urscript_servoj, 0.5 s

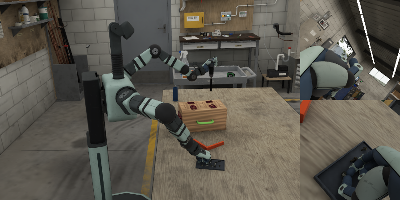R joints 119 69 12 118 0 28 -48, 436 -321 0, 7 28 -96, 97 -23 0, 0, tips 15 33 89, 16 45 91, 6 38 53, -8 36 47. L joints 129 1 15 81 10 67 82, 731 130 439, 76 -58 30, -52 -81 -27, 0, tips 32 -53 86, 17 -31 67, 4 -27 63, -7 -24 58. Torso joints 690. Base. Camera -135 -1635 892, 20 92 -34, 97 -23 -5
servoj([2.0832, 1.1995, 0.2140, 2.0664, 0.0066, 0.4839, -0.8363]) # right
rq_move(255) # right
set_thumb([0.015, 0.033, 0.089]) # right
set_index([0.016, 0.045, 0.091]) # right
set_middle([0.006, 0.038, 0.053]) # right
set_ring([-0.008, 0.036, 0.047]) # right
servoj([2.2435, 0.0215, 0.2540, 1.4223, 0.1808, 1.1644, 1.4376]) # left
rq_move(255) # left
set_thumb([0.032, -0.053, 0.086]) # left
set_index([0.017, -0.031, 0.067]) # left
set_middle([0.004, -0.027, 0.063]) # left
set_ring([-0.007, -0.024, 0.058]) # left
set_torso([0.690])
set_base([0.000, 0.000, 0.0000])

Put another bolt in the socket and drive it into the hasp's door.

servoj([2.1700, 1.2249, 0.1872, 2.0991, 0.0692, 0.4811, -0.8242]) # right
rq_move(254) # right
set_thumb([0.015, 0.039, 0.087]) # right
set_index([0.017, 0.039, 0.087]) # right
set_middle([0.006, 0.037, 0.054]) # right
servoj([2.2478, 0.0214, 0.2530, 1.4256, 0.1811, 1.1604, 1.4367]) # left
set_thumb([0.028, -0.063, 0.080]) # left
set_index([0.017, -0.037, 0.043]) # left
set_middle([0.005, -0.037, 0.042]) # left
set_ring([-0.007, -0.037, 0.040]) # left
set_base([0.000, 0.000, 0.0001])
